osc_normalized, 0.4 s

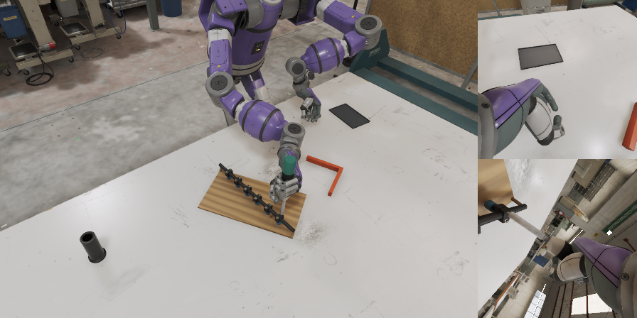R 722 -437 936, 13 -99 -3, 99 13 -3, 0, tips 35 64 103, 20 38 68, 6 37 67, -10 35 60. L 420 -9 801, 46 -45 -76, -9 -88 47, 4, tips 17 -33 107, 18 -60 108, 6 -43 74, -10 -40 66. Base. Camera 1149 -800 1596, -61 39 -69, 53 85 1

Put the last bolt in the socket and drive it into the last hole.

[0.000, -0.001, -0.003, 0.000, 0.000, 0.000, 1.00, 0.000, 0.000, 0.000, 0.000, 0.000, 0.000, 0.000, 0.000, 0.000, 0.000, 0.000, 0.000, 0.000, 0.000, 0.000, 0.000, 0.000, 0.000, 0.93, 0.000, 0.000, 0.000, 0.000, 0.000, 0.000, 0.000, 0.000, 0.000, 0.000, 0.000, 0.000, 0.000, 0.000, 0.000]
